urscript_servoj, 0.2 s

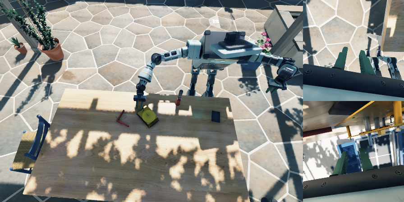R joints 59 81 -55 62 30 24 -123, 573 -716 864, 97 -1 -24, 2 100 2, 30. L joints 120 74 -65 115 96 -107 -152, 441 394 1039, 15 0 -99, -23 -97 -3, 30. Torso joints 376. Base. Camera 1254 -565 2187, -50 -3 -86, -6 100 0
servoj([1.0230, 1.4068, -0.9528, 1.0781, 0.5216, 0.4217, -2.1432]) # right
rq_move(185) # right
servoj([2.0858, 1.2956, -1.1267, 2.0066, 1.6687, -1.8661, -2.6517]) # left
rq_move(185) # left
set_torso([0.376])
set_base([0.000, 0.000, 0.0000])

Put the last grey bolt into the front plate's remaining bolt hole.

servoj([1.0242, 1.4111, -0.9525, 1.0830, 0.5205, 0.4193, -2.1404]) # right
